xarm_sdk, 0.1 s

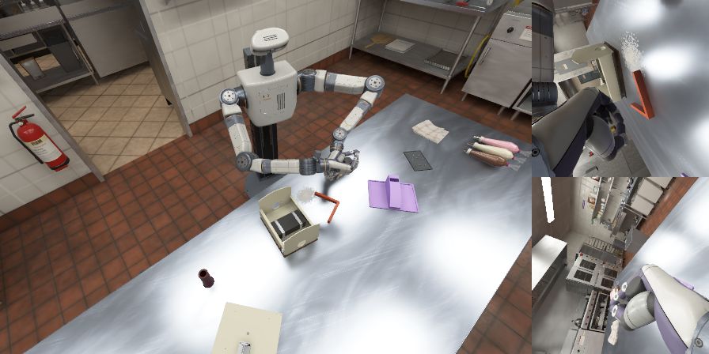R 622 192 282, -29 94 18, 92 32 -21, 0, tips 17 34 122, 22 42 123, 5 34 118, -10 39 75, -21 38 73. L 585 139 96, 88 6 -48, -1 99 11, 0, tips 18 -38 106, 19 -51 108, 7 -44 71, -10 -41 62, -21 -40 57. Base. Camera 1259 -408 1075, -64 18 -75, 34 94 -7
right.set_servo_cartesian([622.4, 191.6, 282.2, -49.8, -74.0, -21.9])
right.set_gripper_position(0)
right.move_thumb(17.2, 33.7, 121.9)
right.move_index(21.8, 41.8, 122.6)
right.move_middle(4.7, 34.5, 117.9)
right.move_ring(-9.7, 39.1, 74.8)
right.move_little(-21.2, 37.5, 73.3)
left.set_servo_cartesian([585.1, 139.5, 96.0, 166.9, 60.5, 168.9])
left.set_gripper_position(0)
left.move_thumb(17.7, -38.0, 106.1)
left.move_index(19.2, -51.1, 107.9)
left.move_middle(6.6, -43.6, 70.7)
left.move_ring(-9.5, -41.1, 62.4)
left.move_little(-21.1, -39.7, 56.8)
base.move(0.0, 0.0, 0.0)

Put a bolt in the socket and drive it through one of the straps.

right.set_servo_cartesian([620.8, 191.6, 281.2, -51.0, -74.1, -20.8])
right.move_thumb(22.3, 52.7, 114.8)
right.move_index(16.1, 27.8, 113.6)
right.move_middle(4.6, 33.3, 117.0)
right.move_ring(-9.9, 40.7, 65.8)
right.move_little(-20.3, 39.4, 59.5)
left.set_servo_cartesian([584.6, 139.2, 96.5, 166.8, 60.5, 168.8])
left.move_thumb(17.9, -38.9, 105.9)
left.move_index(19.2, -49.8, 107.0)
left.move_middle(6.5, -43.6, 70.5)
left.move_ring(-9.6, -41.2, 62.3)
left.move_little(-20.9, -39.8, 57.6)
